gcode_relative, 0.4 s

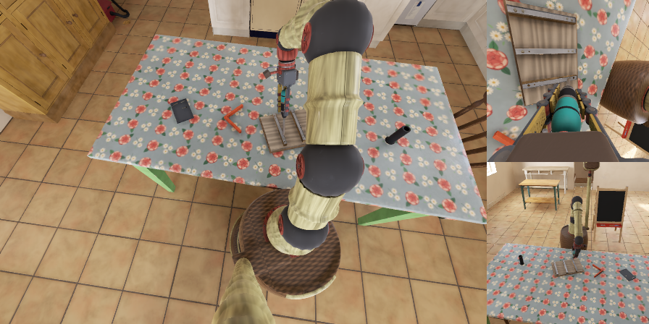R 515 -185 931, -42 4 -91, -90 9 42, 34. Base. Camera 35 170 1623, 38 -13 -92, -31 -95 0

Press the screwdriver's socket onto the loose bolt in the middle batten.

G91 G1 X5.5 Y-9.6 Z10.1 A-0.1 B-1.9 C0.0 S0.0
